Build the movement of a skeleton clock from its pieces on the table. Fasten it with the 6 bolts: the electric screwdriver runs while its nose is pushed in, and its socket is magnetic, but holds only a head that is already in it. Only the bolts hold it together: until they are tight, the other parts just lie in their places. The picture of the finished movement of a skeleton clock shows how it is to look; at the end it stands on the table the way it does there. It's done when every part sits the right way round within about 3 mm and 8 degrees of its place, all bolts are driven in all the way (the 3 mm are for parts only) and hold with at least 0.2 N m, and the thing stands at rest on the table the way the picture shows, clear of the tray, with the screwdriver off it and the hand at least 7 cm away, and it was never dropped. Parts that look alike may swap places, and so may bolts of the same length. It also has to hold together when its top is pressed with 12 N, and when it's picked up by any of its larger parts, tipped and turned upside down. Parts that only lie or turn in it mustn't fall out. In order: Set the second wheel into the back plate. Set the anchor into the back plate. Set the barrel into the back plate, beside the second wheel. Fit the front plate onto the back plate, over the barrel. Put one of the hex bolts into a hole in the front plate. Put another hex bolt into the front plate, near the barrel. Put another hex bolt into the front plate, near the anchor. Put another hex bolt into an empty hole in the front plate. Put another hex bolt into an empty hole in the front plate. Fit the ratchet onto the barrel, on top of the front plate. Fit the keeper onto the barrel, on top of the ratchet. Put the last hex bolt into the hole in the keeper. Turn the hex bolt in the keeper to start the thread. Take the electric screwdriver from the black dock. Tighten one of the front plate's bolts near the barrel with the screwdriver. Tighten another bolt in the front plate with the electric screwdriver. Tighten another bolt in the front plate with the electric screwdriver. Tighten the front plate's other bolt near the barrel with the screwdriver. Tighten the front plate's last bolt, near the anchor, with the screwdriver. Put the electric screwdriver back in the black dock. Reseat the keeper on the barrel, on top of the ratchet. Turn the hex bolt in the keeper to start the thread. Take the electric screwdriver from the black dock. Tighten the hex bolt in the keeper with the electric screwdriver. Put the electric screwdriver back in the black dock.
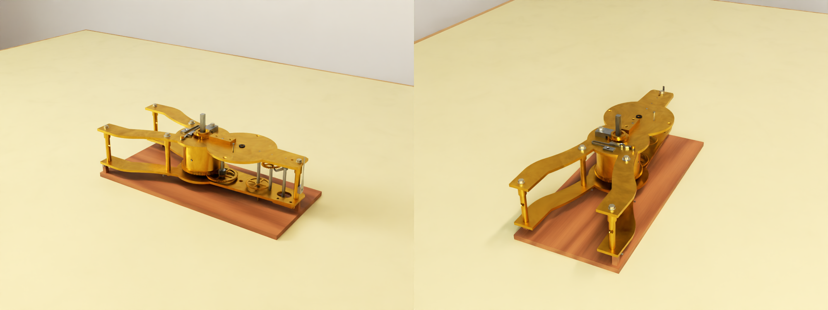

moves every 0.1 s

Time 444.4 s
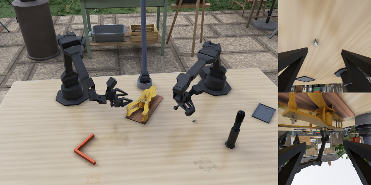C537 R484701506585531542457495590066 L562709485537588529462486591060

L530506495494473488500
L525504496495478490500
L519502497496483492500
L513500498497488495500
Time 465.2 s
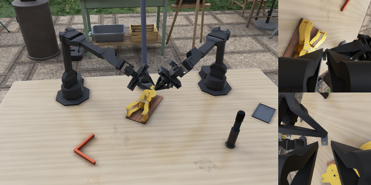C537 R515677494576565497441568457022 L516676490431572507427432491006

R507490500
hold
hold
hold
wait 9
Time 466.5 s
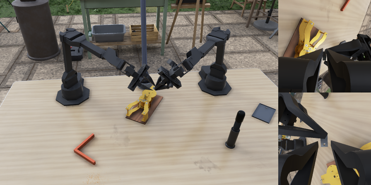C537 R515677493576565497441568457022 L516676490431572507427432491006

hold
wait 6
R505488500499499497478
hold
hold
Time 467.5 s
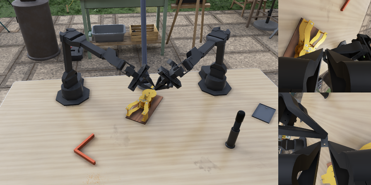C537 R515677494576565497441568456012 L516676490431572507427432491006

hold
hold
hold
hold
hold
hold
hold
hold
hold
hold
L498481504
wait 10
L498481504498500503514
L498481504498500503513
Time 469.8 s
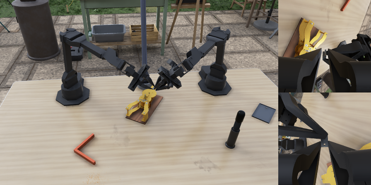C537 R516677494576565498441568456012 L516676490431572507427432491015

hold
hold
hold
hold
hold
hold
hold
hold
L498481503
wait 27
L500480502
L504477500
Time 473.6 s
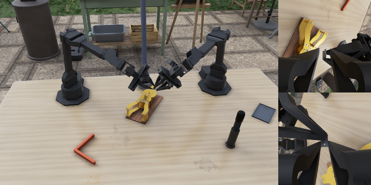C537 R516677494576565498441568456012 L516676490431572508427432491019

L509472498497499504500
L514464496496499504500
R503489501498499498500 L520458494
R503491505498497500500 L525454495
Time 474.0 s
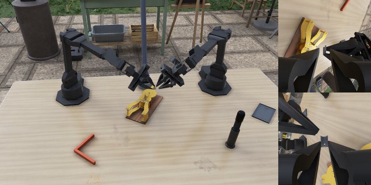C537 R516677494576565498441568456012 L519673490431572508427432491019

R502494512497494503500 L528451496
R502498520495490506500 L529451497
R500502529494487510500 L526459497498499503500
R497506535492483514500 L519473497501500503500
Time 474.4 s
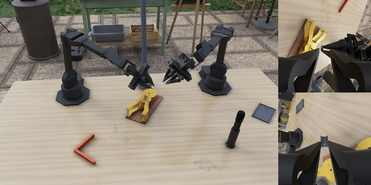C537 R515680500569572503440560448012 L528664489431572508427432491019

R493510537490481518500 L510489499506502503508
R488513535488480521500 L501502501511504503500
R483514531486481522500 L492518503517505504513
R480514526485483523500 L485533505523506504500
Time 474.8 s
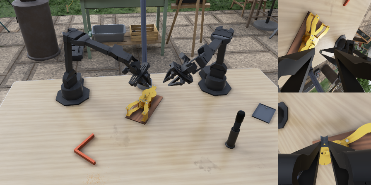C537 R509688511548587506441538429012 L529668490431569521428433483034

R479513520484485523500 L481543508527507505508
R480512514483487521500 L478550512530507506500
R482513509484489519500 L478553514531506506508
R484517505486491516500 L478552515530504507500
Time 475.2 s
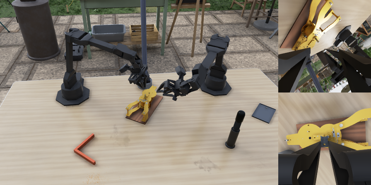C537 R502694516524597496445510417012 L523686493431555547428439466050

R488522503489493512500 L480549515528503506508
R493527502 L482542515524502506500
R496528502496498503500 L484532513519501505508
R500522501 L488520510514500504500
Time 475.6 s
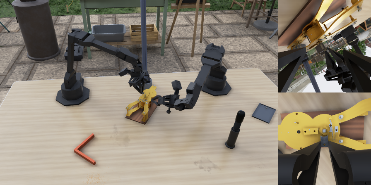C537 R499704516516598490449499414012 L518702497430538560430447452066

R501514501 L491510507509500503500
R502506501499499499500 L494502505
hold
hold
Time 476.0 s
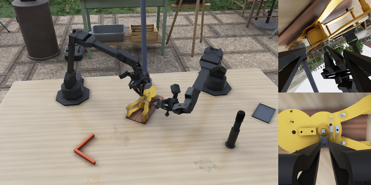C537 R499707516515598490449499414012 L517705498429533562431450448066

hold
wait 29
R502497501
R503498501
R503498500
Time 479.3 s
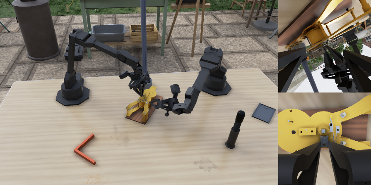C537 R499707516515598490449499414012 L517705498429533562431450448066

R503499500
hold
R503497500
R503497500
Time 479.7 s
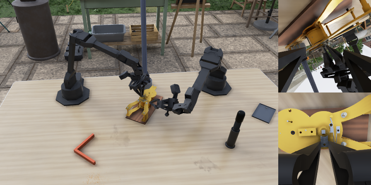C537 R499708516515598490449499414012 L517705498429533562431450448066

hold
hold
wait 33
R502496499
R501498499
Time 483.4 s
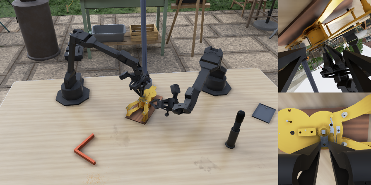C537 R499708516515598490449499414012 L517705498429533562431450448066

R501500499
R501500500
R501500499
hold
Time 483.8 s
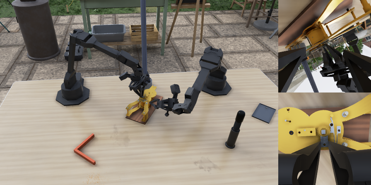C537 R499709516515598490449499414012 L517705498429533562431450448066

R501498499
R501498499
hold
hold
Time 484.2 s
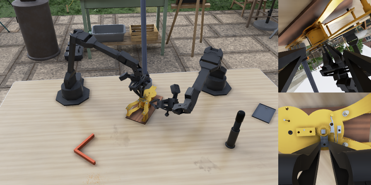C537 R499710516515598490449499414012 L517705498429533562431450448066

hold
hold
hold
hold
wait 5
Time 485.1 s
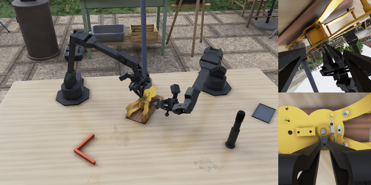C537 R499710516515598490449499414012 L517705498429533562431450448066

hold
hold
hold
hold
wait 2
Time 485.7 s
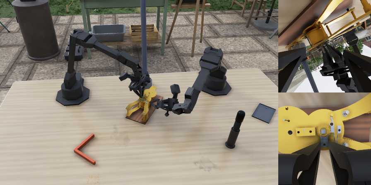C537 R499710516515598490449499414012 L517705498429533562431450448066

hold
hold
hold
hold
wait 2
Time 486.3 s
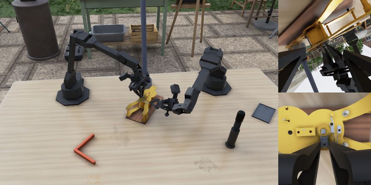C537 R499710516515598490449499414012 L517705498429533562431450448066

hold
hold
hold
hold
hold
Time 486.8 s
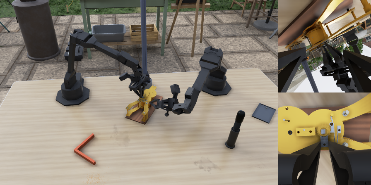C537 R499710516515598490449499414012 L517705498429533562431450448066

hold
hold
hold
R502496499500500499514
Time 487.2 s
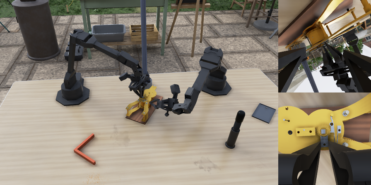C537 R499710516515598490449499414012 L517705498429533562431450448066

R502496499500500499503
hold
hold
hold
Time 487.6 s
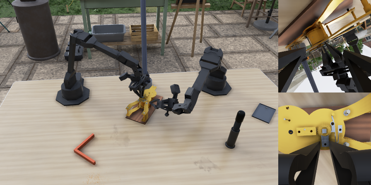C537 R499710516515598490450499414015 L517705498429533562431450448066

hold
hold
hold
hold
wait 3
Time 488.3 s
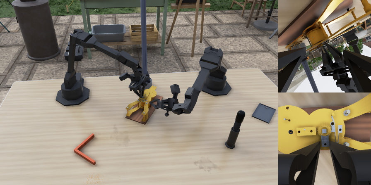C537 R499710516515598490450499414015 L517705498429533562431450448066

hold
hold
hold
hold
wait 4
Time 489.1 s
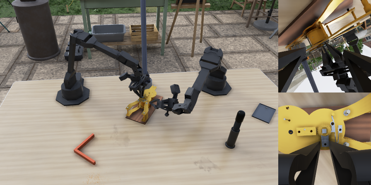C537 R499710516515598490450499414015 L517705498429533562431450448066

hold
hold
hold
hold
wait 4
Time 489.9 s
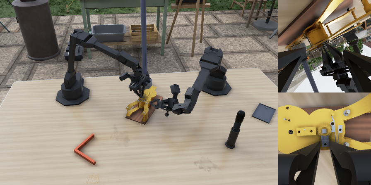C537 R499710516515598490450499414015 L517705498429533563431450448066

hold
hold
hold
hold
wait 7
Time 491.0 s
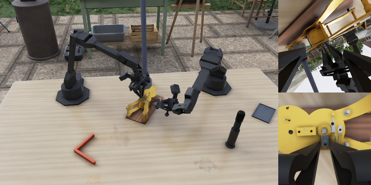C537 R499710516515598490450499414015 L517705498429533563431450448066

hold
hold
hold
hold
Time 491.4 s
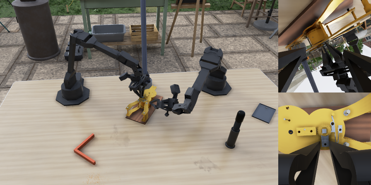C537 R499710516515598490450499414015 L517705498429533563431450448066

hold
hold
hold
hold
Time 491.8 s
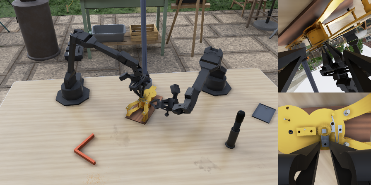C537 R499710516515598490450499414015 L517705498429533563431450448066

hold
hold
hold
hold
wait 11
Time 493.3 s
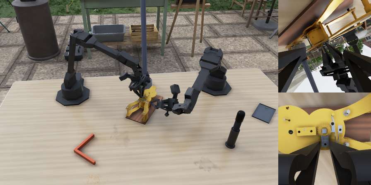C537 R499710516515598490450499414015 L517705498429533563431450448066

hold
R502494497 L498491500
R504486497499500497500 L504486498496500503500
R506476497499500495500 L512480496493500503500
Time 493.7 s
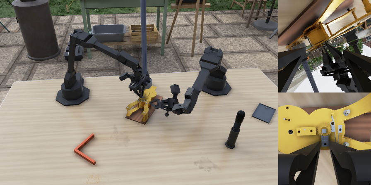C537 R499710516515598490450499414015 L517705498429533563431450448066

R506468497 L524478493489501502500
R507461497 L536474489485501502500
R505454497 L548475488482501500500
R501449495499499495500 L558477490480502499500
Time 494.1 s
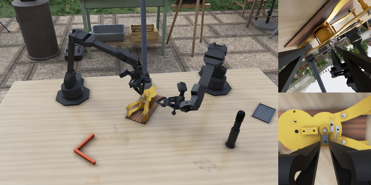C537 R499705516515598490450499414015 L526703497431540560429445455066

R493443491499495495500 L565480493478504498500
R484440486499492496508 L569483496477505497500
R472441482500487496500 L571486499477506495500
R461446479501483497514 L571487501477507494492
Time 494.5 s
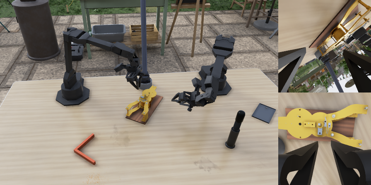C537 R493690513516598492460499408027 L549701496437557553424441474066

R453450479501478496500 L571489504478508493500
R447457481501475497508 L571492505479509493490
R446463485500474495500 L571494507480510492500
R448468489500474495508 L572496507481510491493
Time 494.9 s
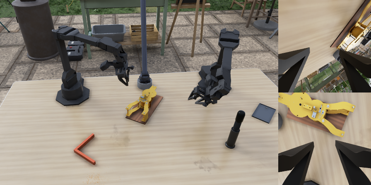C537 R477679507519598499489501401042 L571701498448572546417444494048

R454475493500477494500 L572497508482511489500
R462480495499481494508 L572498509483512489494
R472485498499486495500 L572498510484513488500
R481488500499490495500 L573499510486513487494
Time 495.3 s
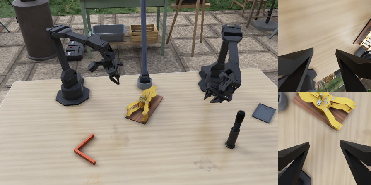C537 R467675505522598503509501400054 L591703501461583540412453512040

R488491501 L573499510487514486500
L573499510489514485494
L573499510490515484500
L573499510492515484494
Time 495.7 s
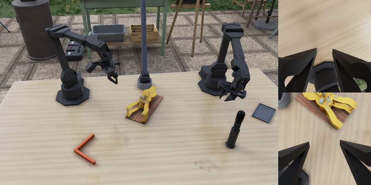C537 R464675505523597504514501401054 L616704505484592535410472533023

R499493500 L573498510494515484500
L574497510496515483494
L574498509498516483500
L574499509501516483500
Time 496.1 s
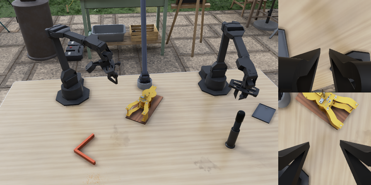C537 R464675505523597504514501401054 L639705508506594534414488550015

L575499509503517483500
L576498509505517483500
L576500508507517484500
L575502507508516484503
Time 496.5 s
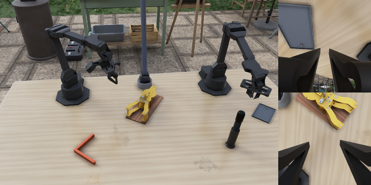C537 R464675505523597504514501401054 L662706511529589536424498565016

L572508505510516486500
L567513504510515487495
L557521503509513489500
L545526501507510492500
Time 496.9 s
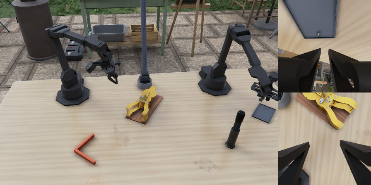C537 R464675505523597504514501401054 L680710512544581539434500575013

L530531501505507495500
L518533501503504497500
L510528501
L505521500
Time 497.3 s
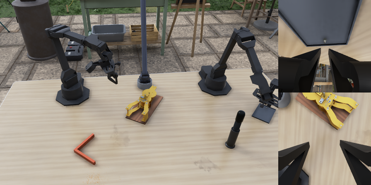C537 R464675505523597504514501401054 L687721512550577540439499579013

L503512500
L503505500500500499500
hold
hold
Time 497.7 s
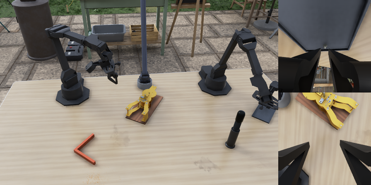C537 R464675505523597504514501401054 L688724512550577540439498579013

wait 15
L502499500
L502502501
L502504501
L502505501
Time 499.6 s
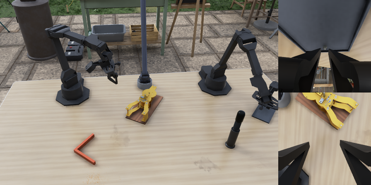C537 R464675505523597504514501401054 L688725512550577540439498579013

L502504501
L502503500
L502502500
hold
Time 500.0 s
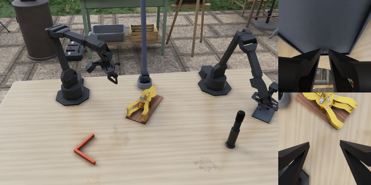C537 R464675505523597504514501401054 L687726512550577540439498579013

L502500500
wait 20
L501499500
L502496498498500499500
L502493497
L502492497497500498500
L502492497497500498486
hold
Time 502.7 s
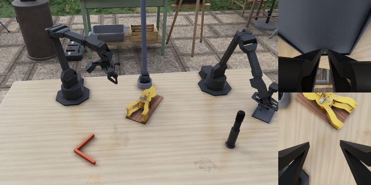C537 R464675505523597504514501401054 L688726512550577540439499579007

hold
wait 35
L502492496
R502497500501503498500 L503488495
R505502502504506498500 L503483494
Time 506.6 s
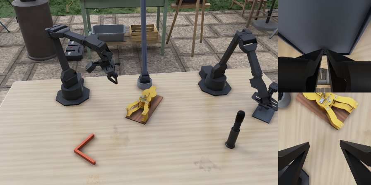C537 R464675506523597505513502401054 L688726513550577540439499579006

R508507504509511498500 L503475493497501498500
R511512506513515498500 L501468491496501498500
R513515507517520498500 L496461487494501497500
R515517509519524498500 L489455482491501496500
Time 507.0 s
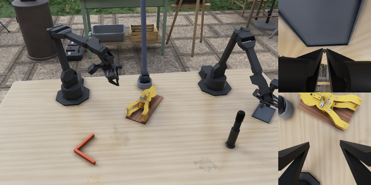C537 R467679508526595515496516401054 L687719512551577539439500579006

R517518509521527498500 L478451472487502495500
R518518509523528498500 L469451464484502494500
R518517508524529499500 L459454458481502494500
R518516507524529500500 L452458455479502494500
